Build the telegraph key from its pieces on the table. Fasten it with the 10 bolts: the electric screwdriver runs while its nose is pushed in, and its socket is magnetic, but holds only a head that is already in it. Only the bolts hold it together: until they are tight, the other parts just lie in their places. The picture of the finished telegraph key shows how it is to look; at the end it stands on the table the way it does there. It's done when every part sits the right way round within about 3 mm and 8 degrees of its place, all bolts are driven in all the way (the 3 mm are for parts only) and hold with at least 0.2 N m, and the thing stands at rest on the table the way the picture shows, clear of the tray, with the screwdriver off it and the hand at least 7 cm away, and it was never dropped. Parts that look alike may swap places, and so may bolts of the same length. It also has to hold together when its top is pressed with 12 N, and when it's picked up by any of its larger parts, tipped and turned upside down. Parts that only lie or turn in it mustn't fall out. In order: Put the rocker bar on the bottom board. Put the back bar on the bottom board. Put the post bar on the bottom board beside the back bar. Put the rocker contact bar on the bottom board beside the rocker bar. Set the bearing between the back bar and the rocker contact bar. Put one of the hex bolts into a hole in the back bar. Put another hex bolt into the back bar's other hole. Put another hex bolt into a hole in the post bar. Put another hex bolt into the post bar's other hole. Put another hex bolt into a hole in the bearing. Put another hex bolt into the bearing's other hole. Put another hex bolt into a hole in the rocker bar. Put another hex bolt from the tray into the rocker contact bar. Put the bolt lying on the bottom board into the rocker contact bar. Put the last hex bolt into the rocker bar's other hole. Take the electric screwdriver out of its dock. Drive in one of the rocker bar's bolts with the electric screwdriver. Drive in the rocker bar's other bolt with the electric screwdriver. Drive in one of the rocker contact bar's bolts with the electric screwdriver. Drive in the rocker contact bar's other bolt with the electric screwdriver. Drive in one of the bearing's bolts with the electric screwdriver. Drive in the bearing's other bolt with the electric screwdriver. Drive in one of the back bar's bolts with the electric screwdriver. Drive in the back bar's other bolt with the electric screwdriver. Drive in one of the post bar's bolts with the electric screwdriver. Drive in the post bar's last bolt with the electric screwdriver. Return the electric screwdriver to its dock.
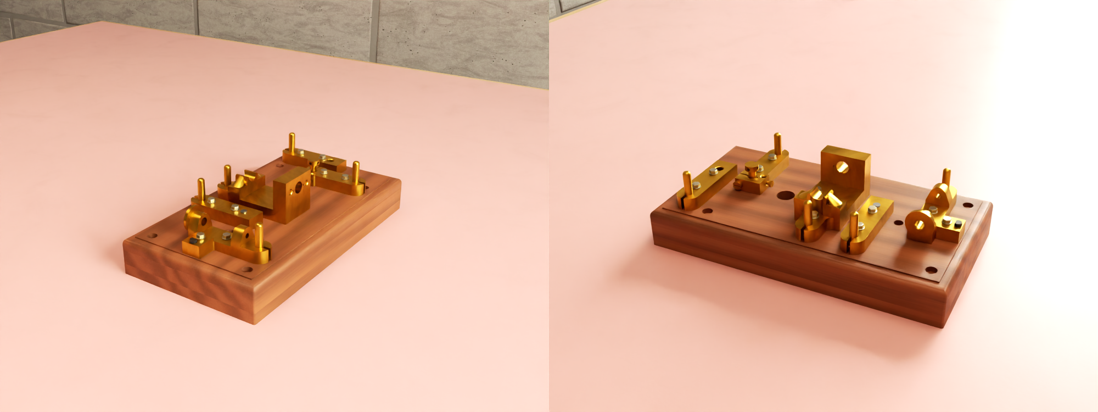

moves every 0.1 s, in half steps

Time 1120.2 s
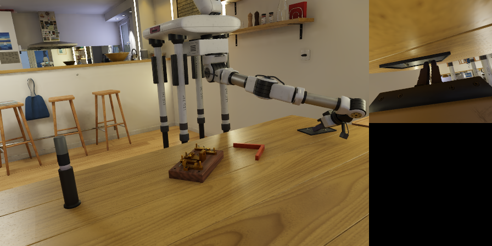C514 R651595556468556576408500461006e589541546

R497458500
R496448498
R486440491497500500500
R473440482493498498500e463446474
R449452465489496494500e443432468
